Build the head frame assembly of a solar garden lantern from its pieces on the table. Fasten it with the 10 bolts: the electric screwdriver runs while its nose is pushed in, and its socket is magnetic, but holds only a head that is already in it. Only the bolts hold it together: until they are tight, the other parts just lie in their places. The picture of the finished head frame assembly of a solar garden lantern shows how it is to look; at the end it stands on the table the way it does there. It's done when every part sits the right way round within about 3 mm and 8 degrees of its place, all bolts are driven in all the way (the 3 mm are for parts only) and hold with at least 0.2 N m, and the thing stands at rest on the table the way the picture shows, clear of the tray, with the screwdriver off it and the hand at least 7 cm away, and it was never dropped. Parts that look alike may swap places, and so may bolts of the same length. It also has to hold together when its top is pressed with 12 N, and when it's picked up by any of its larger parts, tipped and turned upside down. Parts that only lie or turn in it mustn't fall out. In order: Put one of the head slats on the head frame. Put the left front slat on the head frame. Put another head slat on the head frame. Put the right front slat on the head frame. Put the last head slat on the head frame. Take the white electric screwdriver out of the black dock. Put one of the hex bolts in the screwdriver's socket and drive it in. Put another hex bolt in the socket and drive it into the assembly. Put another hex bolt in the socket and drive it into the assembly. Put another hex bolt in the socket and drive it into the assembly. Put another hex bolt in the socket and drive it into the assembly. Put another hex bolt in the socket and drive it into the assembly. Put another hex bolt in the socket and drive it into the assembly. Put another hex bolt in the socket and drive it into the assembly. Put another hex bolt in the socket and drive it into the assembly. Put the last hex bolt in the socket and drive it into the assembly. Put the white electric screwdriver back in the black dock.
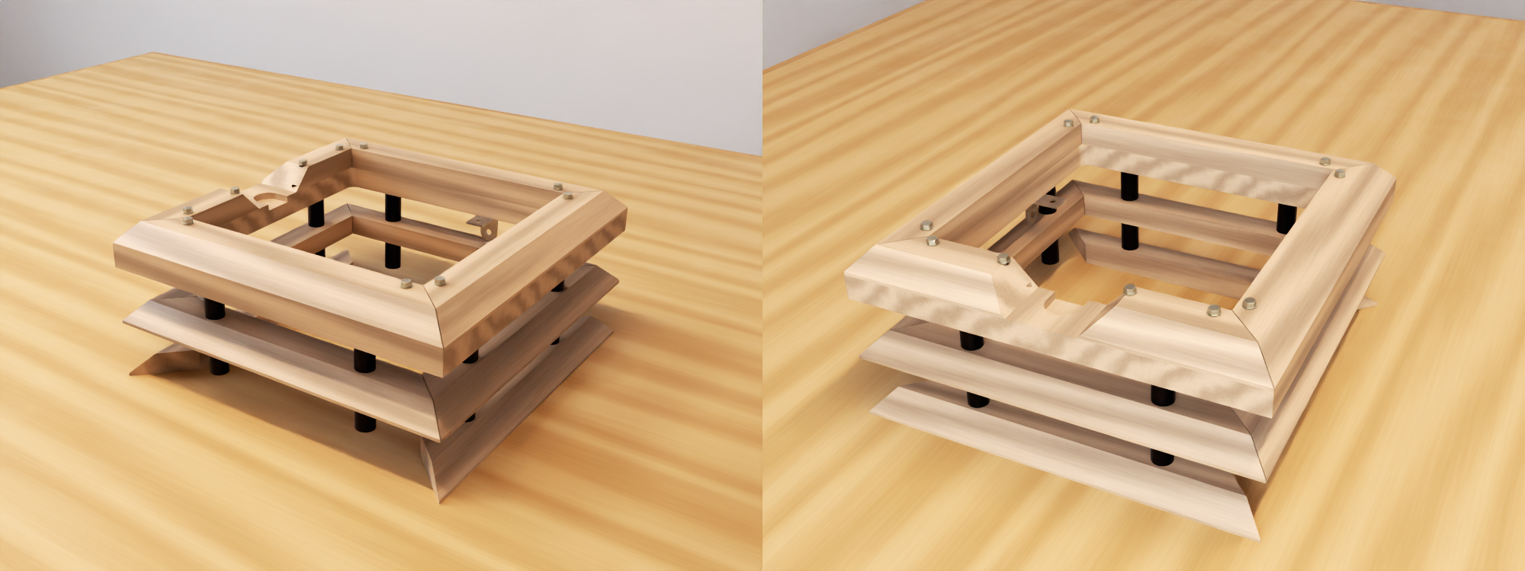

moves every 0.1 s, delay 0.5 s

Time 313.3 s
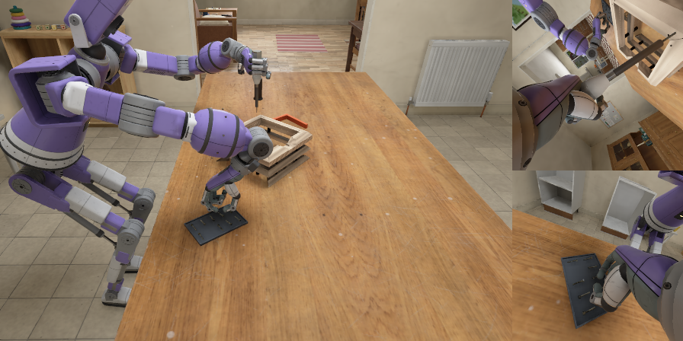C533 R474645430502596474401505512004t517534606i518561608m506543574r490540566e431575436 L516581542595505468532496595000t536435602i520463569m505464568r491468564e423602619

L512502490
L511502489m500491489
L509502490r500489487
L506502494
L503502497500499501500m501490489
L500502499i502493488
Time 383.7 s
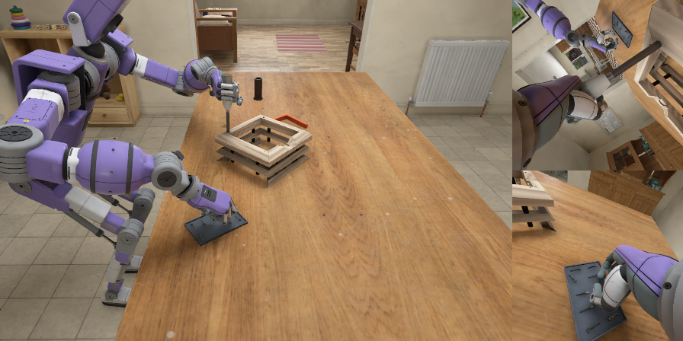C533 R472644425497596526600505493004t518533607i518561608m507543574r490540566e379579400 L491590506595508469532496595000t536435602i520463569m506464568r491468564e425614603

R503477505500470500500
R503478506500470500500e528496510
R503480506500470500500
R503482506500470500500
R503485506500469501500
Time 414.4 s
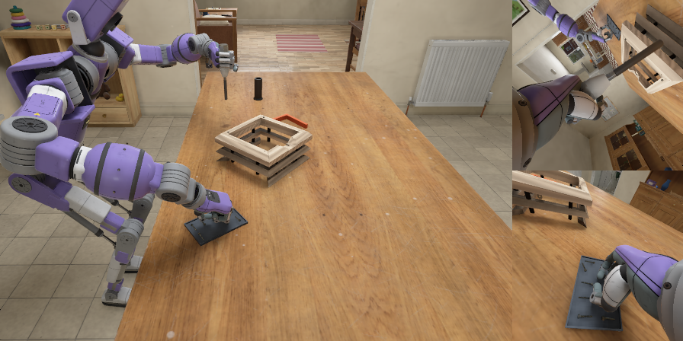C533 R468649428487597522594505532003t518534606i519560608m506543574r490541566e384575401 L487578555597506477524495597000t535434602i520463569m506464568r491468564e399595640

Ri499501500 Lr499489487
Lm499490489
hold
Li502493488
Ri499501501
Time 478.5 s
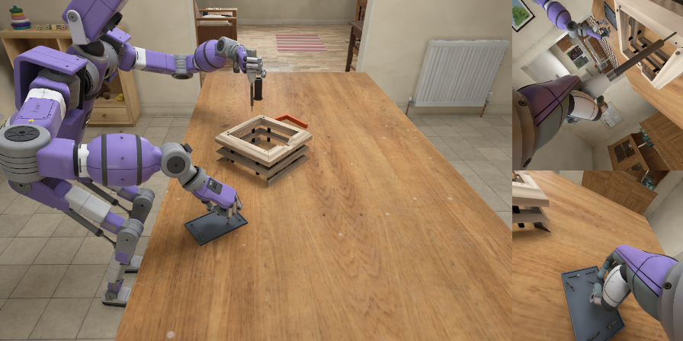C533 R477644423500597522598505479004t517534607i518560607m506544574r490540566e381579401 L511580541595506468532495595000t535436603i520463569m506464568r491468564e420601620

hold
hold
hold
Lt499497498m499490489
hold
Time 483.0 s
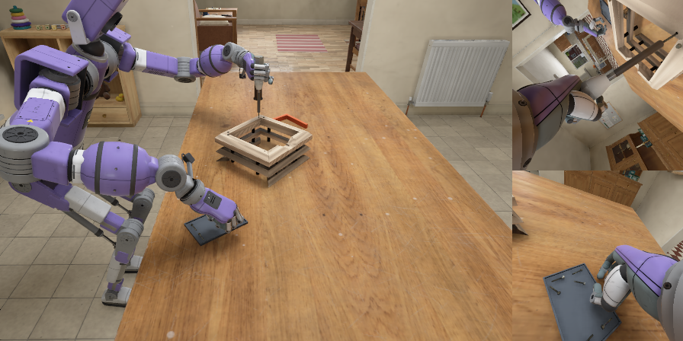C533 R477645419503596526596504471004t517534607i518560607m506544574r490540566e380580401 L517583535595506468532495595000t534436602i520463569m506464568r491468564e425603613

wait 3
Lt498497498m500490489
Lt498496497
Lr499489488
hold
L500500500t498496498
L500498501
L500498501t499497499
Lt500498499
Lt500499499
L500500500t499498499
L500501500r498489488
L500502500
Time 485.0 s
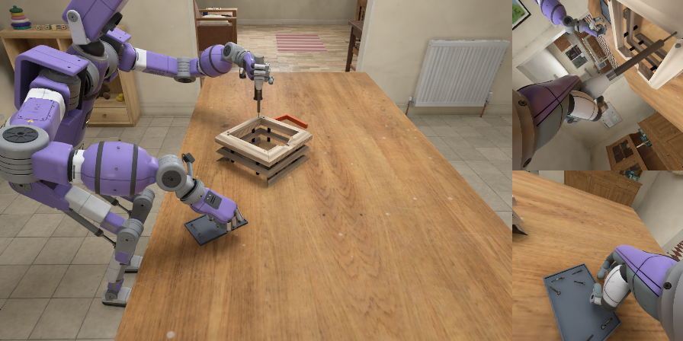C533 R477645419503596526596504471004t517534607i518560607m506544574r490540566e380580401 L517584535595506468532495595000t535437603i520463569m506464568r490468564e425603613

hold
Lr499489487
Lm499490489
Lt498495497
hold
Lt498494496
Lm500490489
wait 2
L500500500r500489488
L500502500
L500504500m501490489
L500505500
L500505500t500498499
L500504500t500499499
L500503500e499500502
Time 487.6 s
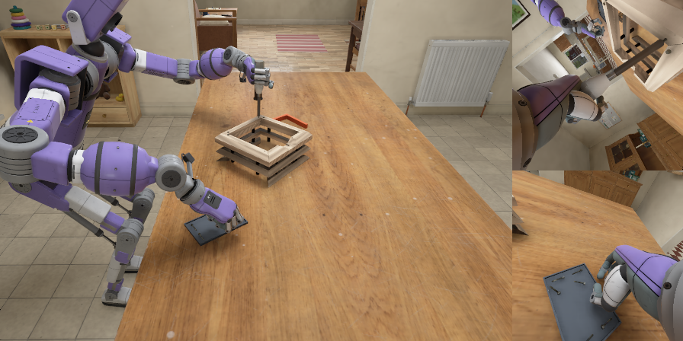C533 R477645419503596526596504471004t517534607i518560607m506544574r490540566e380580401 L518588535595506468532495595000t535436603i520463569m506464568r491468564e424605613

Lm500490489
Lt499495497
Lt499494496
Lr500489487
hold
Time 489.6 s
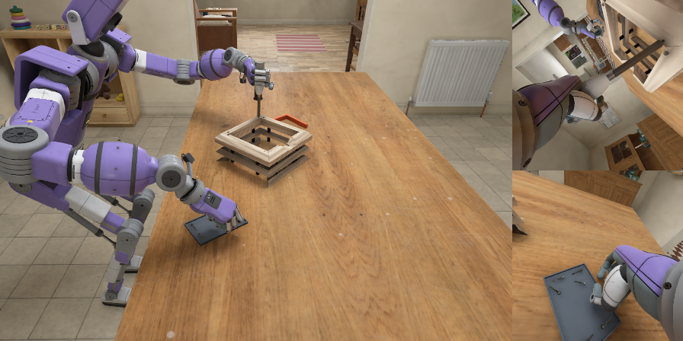C533 R477645419503596526596504471004t517534607i518560607m506544574r490540566e380580401 L518588535595507468532495595000t535437603i520463569m505464568r491468564e424605613

Lt499497499
Lt499498499r498489487
L500505499i501493489
R501502504500498501500
R502505509500495501500
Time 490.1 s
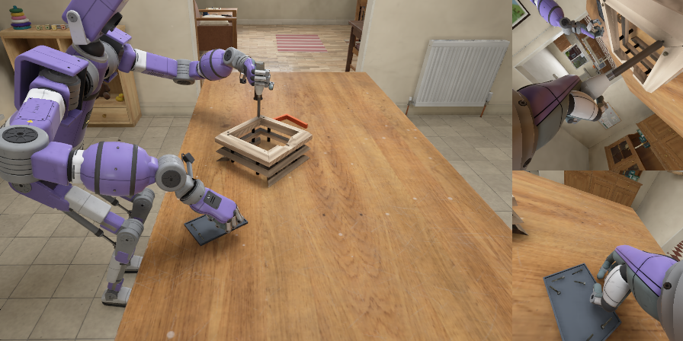C533 R477645419503596526596504471004t517534607i518560607m506544574r490540566e380580401 L518588535595507468532495595000t535436603i520463569m505464568r491468564e424605613

R503509515500493500500 L501505500
R503510517500492500500e509501502 Lt499497498
R502510513500494500500
R502508507 L500505500t499496498m500490490r499489488
R500508502500499500500 Lt499496498
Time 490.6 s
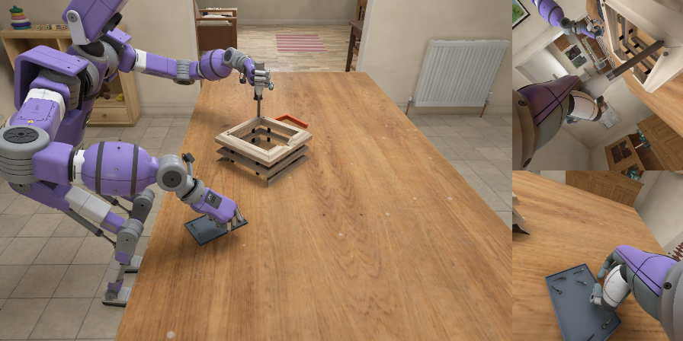C533 R478646421502596526597505474004t517534607i518560607m506544574r490540566e382580401 L518589535595507468532495595000t535437603i520463569m505464568r490468564e424605613

R500506500
R500504500 Lt499496497r500489487
R501503500 L500505499t498495497
hold
hold
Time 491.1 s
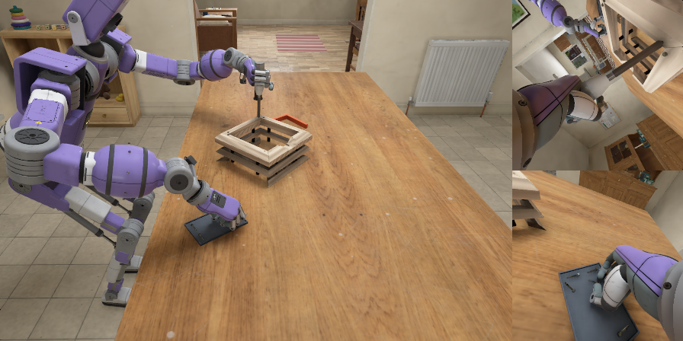C533 R478651426500596526598505483004t517534607i518560607m506544574r490540566e385581402 L518589535595507468532495595000t535436603i520463569m505464569r490468564e424606613

R500500500
L501505500t498495497
Li501493488m500490489
hold
L500505499t499497498
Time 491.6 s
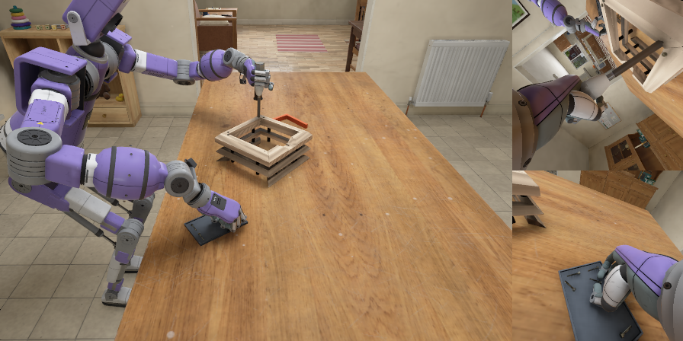C533 R479652426500596526598505483004t517534607i518560607m506544574r490540566e385582402 L518589535595507468532495595000t535436602i520463569m505464569r491468564e424606613

hold
hold
Rt500505500i500496501 L500506500
Lr499489488
Ri500495500 Lt499496498
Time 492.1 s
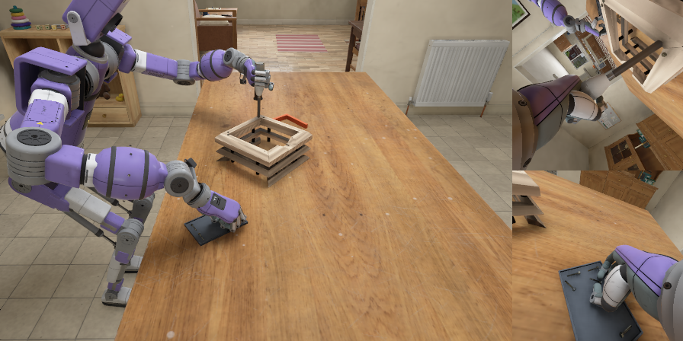C533 R478652426500596526598505483004t517534607i518560607m506544574r490540566e385582402 L518589535595507468532495595000t534436602i520463569m505464568r491468564e424606613

Ri501495500
Ri501495500
Rt500501500i500496500 Lt499495497
Rt500504499i500497499
hold
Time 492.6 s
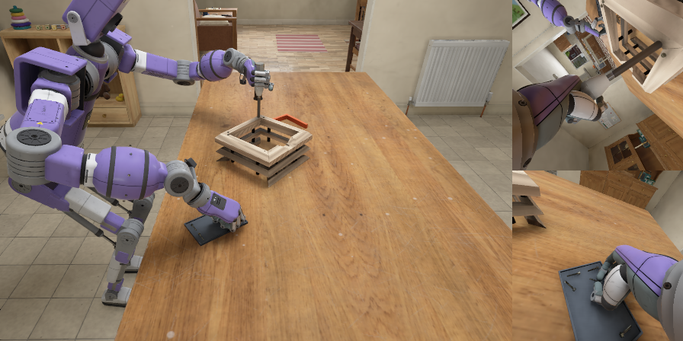C533 R478652426500596526598505483000t517538607i518557608m506544574r490540566e385582402 L518589535595507468532495595000t535436602i520463569m505464568r491468564e424606613

Rt500501498i500497498r500500499 L501506499
Rt501502498i501496498m500500497r500500497 Lt499494496
R499501499
R497501498m500500497r500500497 L500505500
R496501497m500500497r500500497
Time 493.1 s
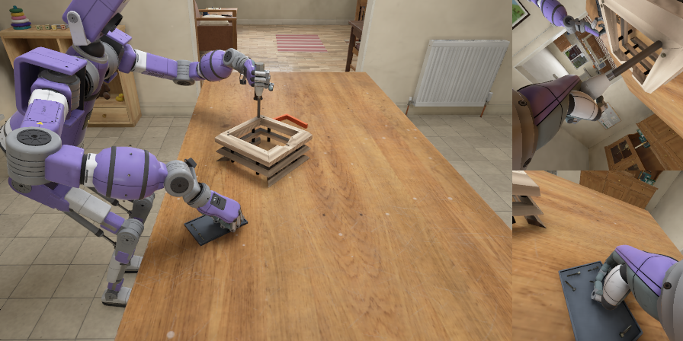C533 R478652426500596526598505483000t517540607i519552608m506544574r490540566e385582402 L518589535595507468532495595000t535436603i520463569m505464568r491468564e424606613

Rm500500497r500500497 Lt498494496r498489487
R500500500m500500497r500501498
R501498501m500500497r500501498 L500506499
R501495501 Lt499497498r499489488
R501491500r500501499 Li502492489
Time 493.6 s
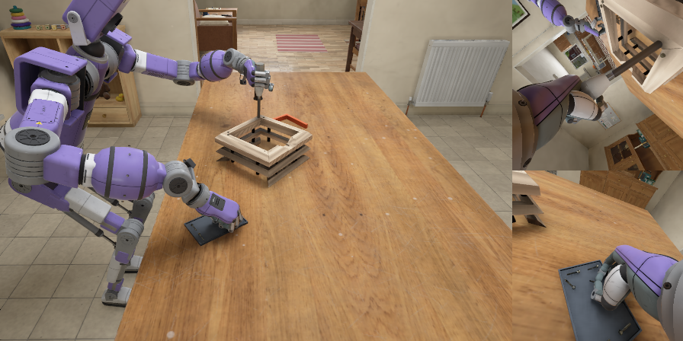C533 R477652425500597526598505483000t518539606i519552608m506544570r490540562e384581401 L518590535595507468532495595000t535435602i520463569m505464568r491468564e424606613

R500492500
Lt499497498
hold
hold
Lt498496498
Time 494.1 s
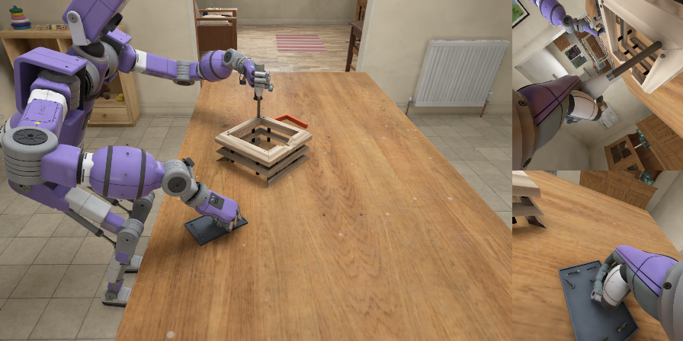C533 R477649425500597526598505483000t518539606i519551608m506544566r490542559e383581401 L518590535595507468532495595000t535436602i520463569m505464568r490468564e424606613

R501500500
Lm501490490r500489488
Lt499498499
Rm500500501
Rt500502499i500498499r500500501 Lt500499499
Rm500500502 Lm500490490
Rr500499502 Li501492489r499489488
Lt499498499
Rm500500501 Lt499497499
Lt498497499
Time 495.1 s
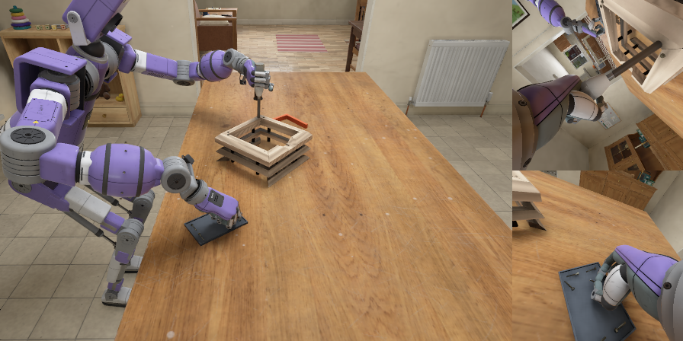C533 R477649425500596526598505483000t518539606i519551608m506544567r490542559e383581401 L518590535595507468532495595000t535436603i520463569m506464568r491468564e424606613

Rm500500501r500500501 Lt498496499
Rm500500501 Lt498496498
L500504500
Rm500500501 L500503500499499499500t498495497
L500501501499498499500
L499500501500497499500
L499498501500497499500t499495497
L499498501500497500500t499495496
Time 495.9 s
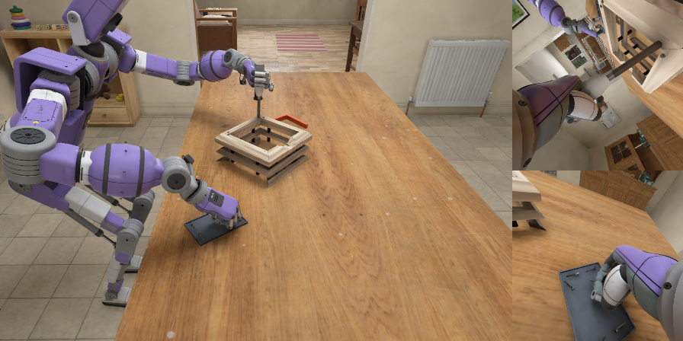C533 R477649426500596526598505483000t518539606i519551608m506543569r490541562e383581401 L518589535595507468532495595000t535436603i520463569m506464569r491468564e424606613

L499496501
L499494500t498494496
hold
L500498500
Lm499490489
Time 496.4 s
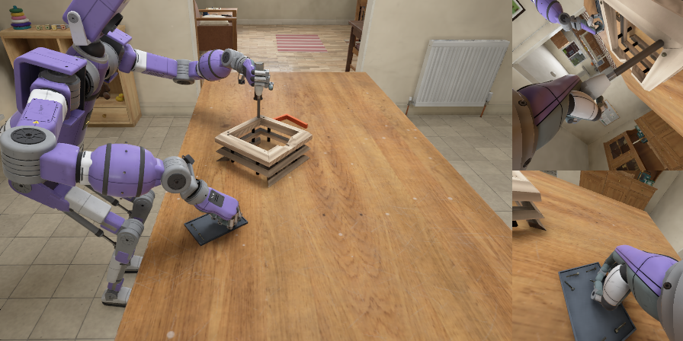C533 R477649426500596526598505483000t518539606i519551608m506543569r490541562e383581401 L518589536596506473528495596000t535436603i520463569m506464569r491468564e423605615

hold
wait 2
Lm500490489
Lr498489488
hold
Li501493488
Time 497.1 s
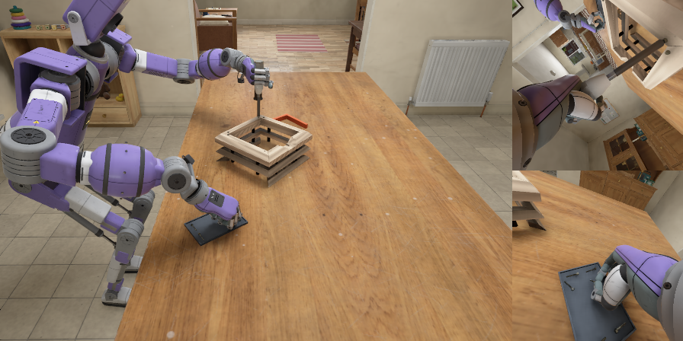C533 R477649426500596526598505483000t518539606i519551608m506543569r490541562e383581401 L518587536596506473527495596000t535436602i520463569m506464568r491468564e423605615

Lt498494497r499489488
hold
hold
Lt499494496m501490489
hold
Lt499493495
hold
Lt498493495i502493488
hold
Lr499489488
Lt499498499
Lt500499500m500490489
hold
Lt499499499
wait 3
Li501493488
Lm499490489
hold
Lt499497499
hold
hold
Lt498496498m500490489
hold
hold
Lt499497498
Lt499498499i501492489
Lr500489488
Lm501490489
Lt499497498
R500499501499499500500
R500496505498497500500 L500498500
R499491511497494500500 L500497501t499496498r499489487
R497486519494490500500 L499497501
R495482528491485500500 L498496501t499496497m500490489
R493479538488481500500 L496495501499501500500
R493478543487478499500 L494494502499502501500t499496497
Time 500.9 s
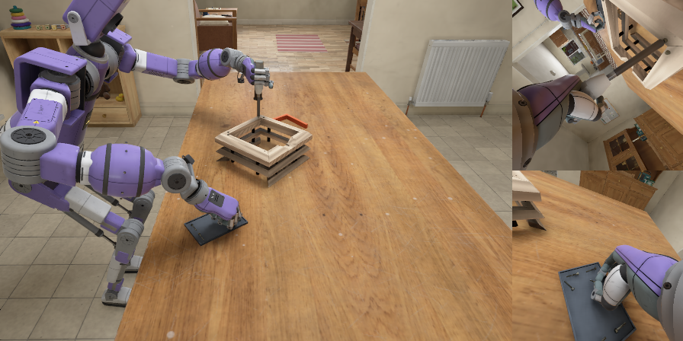C533 R477649426500597525599505484000t518539606i519551608m506543569r490541562e383580401 L518587536596506473527495596000t535436603i520463569m506464568r491468564e423605615

R493479545486477498500 L493494503499503501500
R492480547486476497500 L491493503499503501500t498496498r498489487
R491481548487476496500e521495508 L487496504499504501500t498495498
R491482547487477495500 L484497506498505501500m499490489
R491481547487476493500 L482498507498506501500
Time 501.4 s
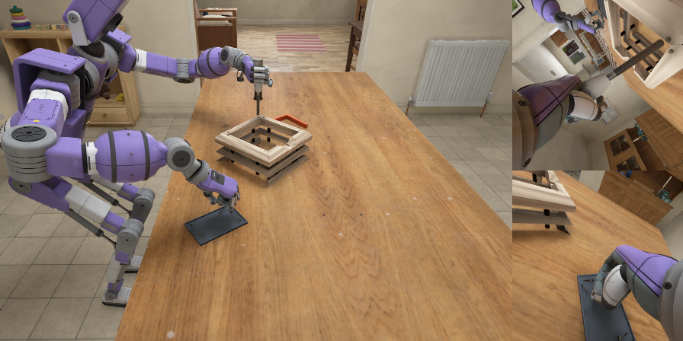C533 R475640439495599509600504508000t518539606i519551608m506543570r490541562e386579402 L516586537596505472528496596000t535436602i520463569m506464568r491468564e423604616

R491481546488476493500 L482501507498507502500t498495497
R491481545489476492500 L481502507497508502500
R491482544490476490500 L480503508497508502500t498494496
R491482545491476489500e523494515 L478505508497508502500i501493488m500490489
R491484544492476489500 L477505507498508502500
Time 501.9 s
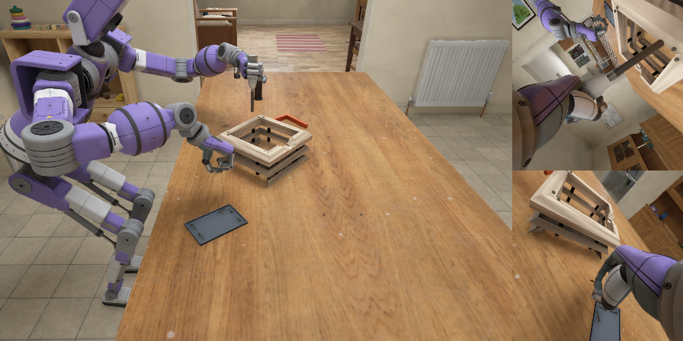C533 R471629466507598481585504552000t518539606i519551608m506543570r490541562e398578406 L509583539593506464536499593000t535436603i520463569m505464568r490468564e419605620

R493487545493476488500 L477506507498508502500
R495490546494475487500 L477507508497508502500t499494496r499489488
R496495545495475486500e520500518 L477509507497508502500m501490489
R496500544496475485500 L478509507497508502500t499494495
R495506543497476485500 L479509506498507502500
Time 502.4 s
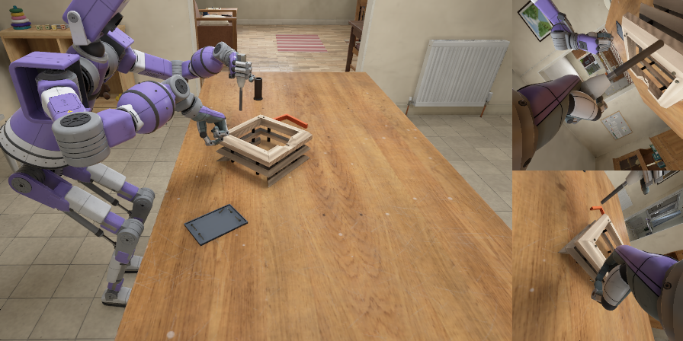C533 R469620487532591472559505580000t518539606i519551608m506543570r490541562e410576414 L499585543588506452547505588000t534435602i520463569m505464568r490468564e412610624

R493512541499477486500 L480509506498507502500r500489488
R490518539500477486500 L482510505498507502500e487505504
R487523536501477487500 L485510503499506502500i502493488
R485527534502478487500 L487511502499505502500
R486529533503479488500 L489511501499504502500t498494497
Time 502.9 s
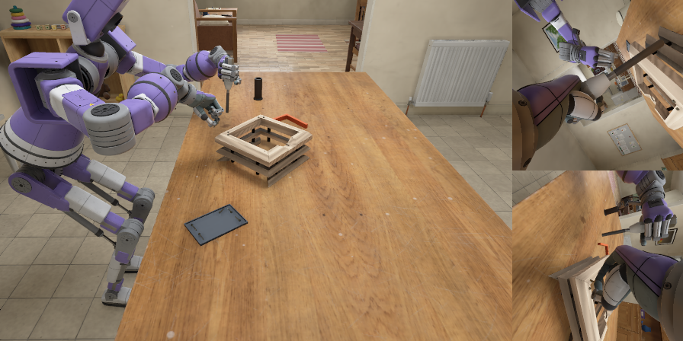C533 R468616511563576484519505598000t518539606i519551608m506543570r490541562e421577423 L486589546580505440559511580000t535435602i520463569m506464568r491468564e404616627

R489531532504480489500 L492510500499503501500t499498500
R492532530505480489500 L494510499t499500500
R495530526505483490500 L496510498r499489487
R496528521504486492500 L497508497500501501500t499499499m499490489
R497523515503490495500 L499506498
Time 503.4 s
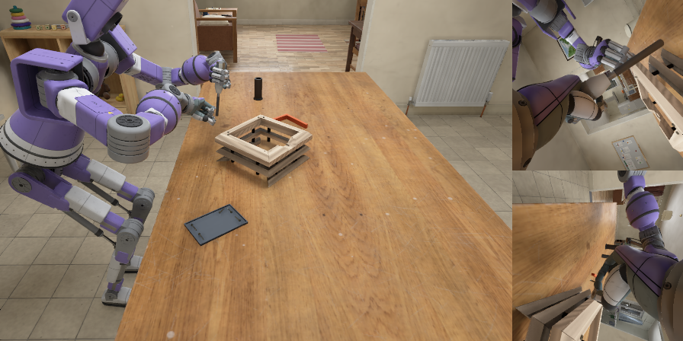C533 R463627533581557514479505598000t518539606i519551608m506543570r490541562e424591429 L477595548573505432567515573000t535435601i520463569m506464568r491468564e398619628

R497517509502494497500 L500504499
R498511504t499501499 L500503499
R500506501500499500500 L500503499501500500500i501492488r498489488
hold
Lm500490489
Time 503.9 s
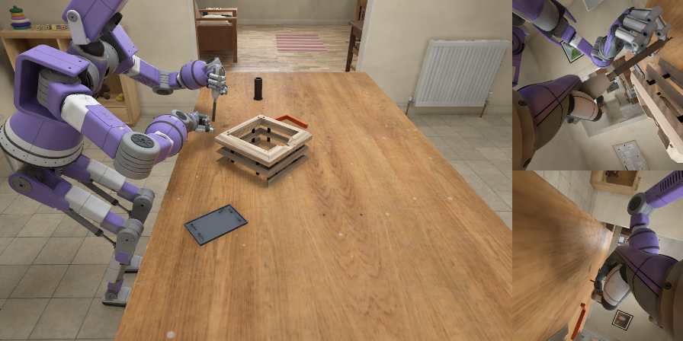C533 R459641548581541543451505587000t518539606i519551608m506543570r490541562e423604435 L475600547571505430569516571000t535437602i520463569m505464568r491468564e395622627

Lt499497499
hold
hold
Lt499496498r499489488
hold
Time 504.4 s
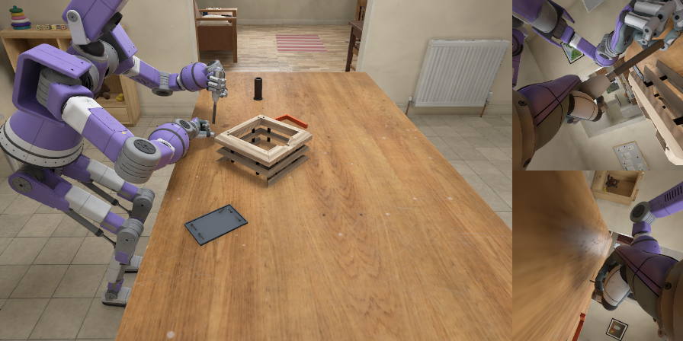C533 R459645550579539547448505585000t517539606i519551608m506543570r490541562e423606436 L475601547571505430569516571000t535437603i520463569m505464568r490468564e395623626

Rt501501500
Lt498496498i501492489m501490489
Lt498495497
hold
Rt500502499 Lr500489488
R499503499 L499502499
R498505498 L499505497t498495497m500490489
R499506499 L499507496e499501500
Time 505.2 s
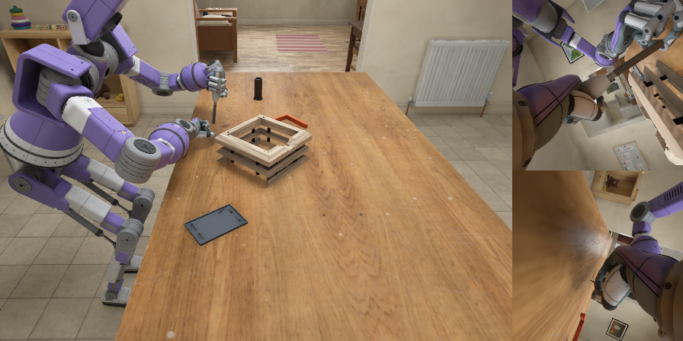C533 R459645550579539547448505585000t517539606i519551608m506543570r490541562e423606436 L475601547571505430569516571000t535436603i520463569m506464568r491468564e395623626

R500505499 L499509496
R500504500 L499509497t498494496
R500503500 L498508497
R500502500 L499506497r499489488
R499502500 L500505498i501493488
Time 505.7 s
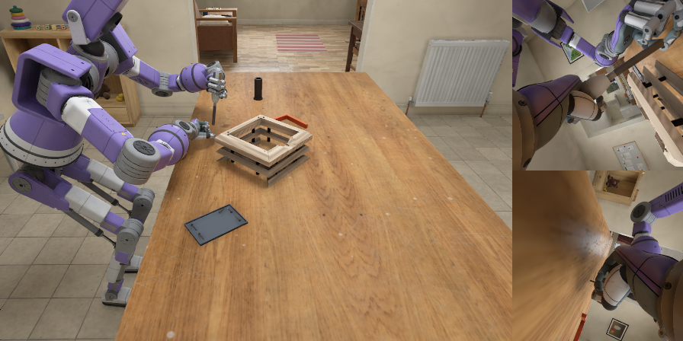C533 R459647549579539547448505585000t517539606i519551608m506543570r490541562e422607436 L475603546571505430569516571000t534436602i520463569m506464568r491468564e395623626

hold
hold
R500500500 Lm499490489
hold
Lr498489487
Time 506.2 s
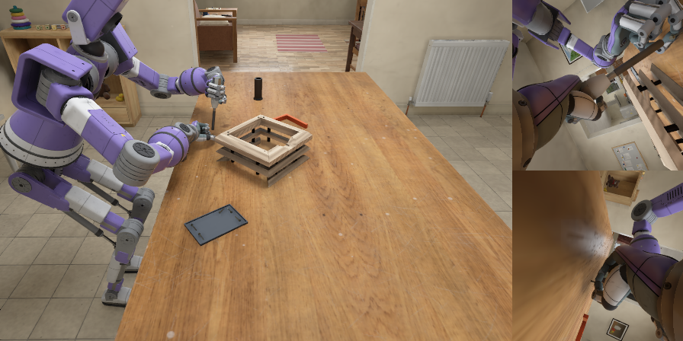C533 R458649549579539547448505585000t517539606i519551608m506543570r490541562e422608436 L474607544571504430569515571000t534435602i520463569m506464568r491468564e394625625

Lt499494496
Lm500490489
Li502493488
hold
hold
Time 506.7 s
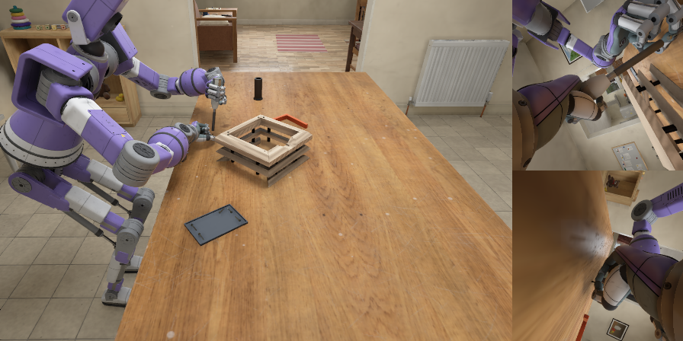C533 R458649549579539547448505585000t517539606i519551608m506543570r490541562e422608436 L474608544571505430569516571000t535435602i520463569m505464568r490468564e394625625

Lt499497498r499489488
Rt501503499i501497498 Lt499499499
Rt501505498i501495497m500501498r500501498 Lt499499500
Rm500500497r500500497 Lm501490489
Rm500500497r500500497
Rm500500497r500501497
Rm500500497
Rr500501498 Lr500489488
Rm500501498r500501498 Lm500490489
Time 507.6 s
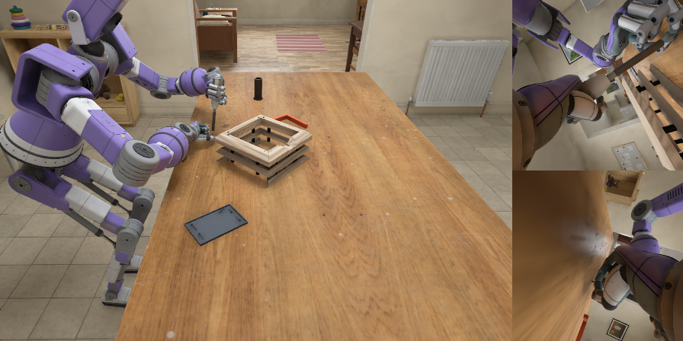C533 R458649549579539547448505585000t517539606i519551608m506544567r490541560e422608436 L474608545571505430569516571000t535437603i520463569m506464568r491468564e394625625

hold
hold
hold
Lr499489488
Li501493489
hold
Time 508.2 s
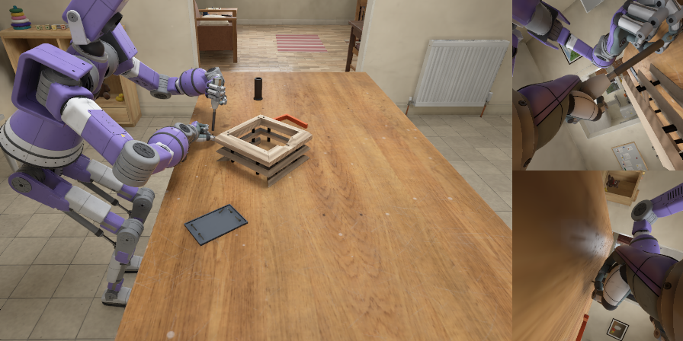C533 R458649549579539547448505585000t517539606i519551608m507545563r490543556e422608436 L474608544571505430569516571000t535437603i520463569m505464568r491468564e394625625

hold
Lm499490489
hold
Rt502505497 Lt499497498r498489488
hold
Lt499496497
hold
Lm500490489
Lt498496497
hold
Lt498495497i501492489r499489488
hold
Lm501490489
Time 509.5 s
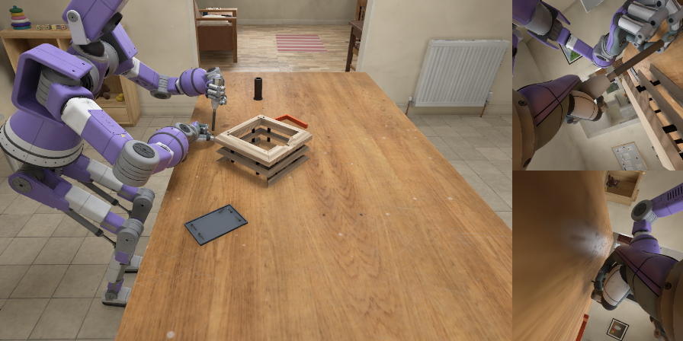C533 R458649549579539547448505585000t518539606i519551608m507545563r490543556e422608436 L474608544571505430569516571000t535435602i520463569m506464568r491468564e394625625

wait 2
Lr500489488
L497501499500500499500t498495498
L494502499499499496500
Rt500505497 L493502500499499495500
R500499500 L493502500499499496500i501493488
L496502500m500490489
L499503500500500499500t499494496
L501502499r499489487
L501502498
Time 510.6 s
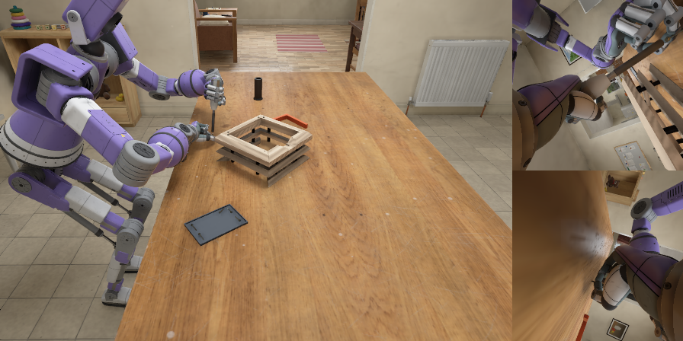C533 R458649549579539547448505585000t518539606i519551608m507545563r490543556e422608436 L472608544572500431569513571000t534435603i520463569m506464568r491468564e391627624

L501503498t498494496e501498502
L501504499m499490489
L500505499
L500505498
L500506498r498489488
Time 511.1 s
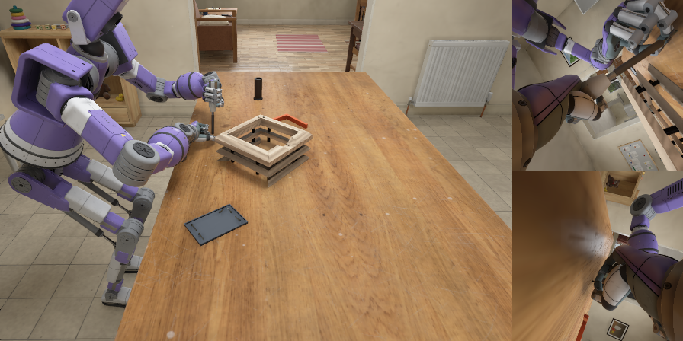C533 R458649549579539546448505585000t518539606i519551608m507545563r490543556e422608436 L472609544572498431569512571000t535435602i520463569m506464568r491468564e390629623

Le498507494
L499501499
R500500500 L500497500t498493495m501490489e498506494
L500495502i502493488r499489488
L500495502
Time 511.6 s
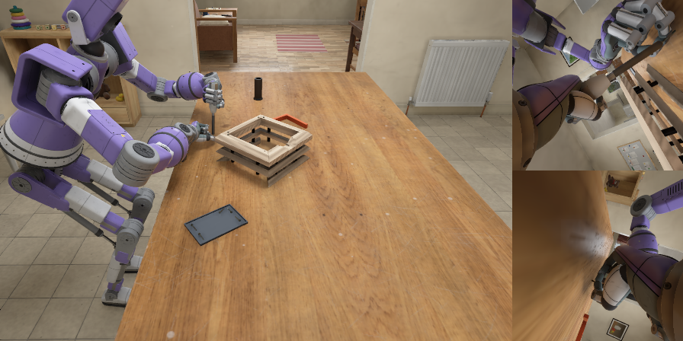C533 R458649549579539547448505585000t518538607i519551608m507545563r490543556e422608436 L472611544572498431569512571000t534435602i520463569m505464568r491468564e390628624

L499493502
Ri501496497 L500493501t499498499
L500495501t500499500r499489488
hold
Rt502505498 L500498500t499499499
